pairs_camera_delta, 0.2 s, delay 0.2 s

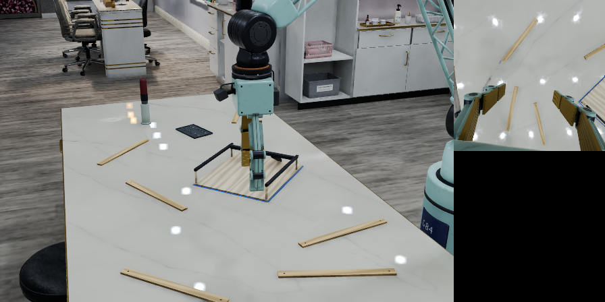R 61 51 1281, 2 92 38, -10 -38 92, 132. Base. Camera 786, -1 -93 -38

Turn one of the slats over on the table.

position x=-68 y=+60 z=-14 rotation rx=-0.4 ry=+9.1 rz=+4.0 grip=-62
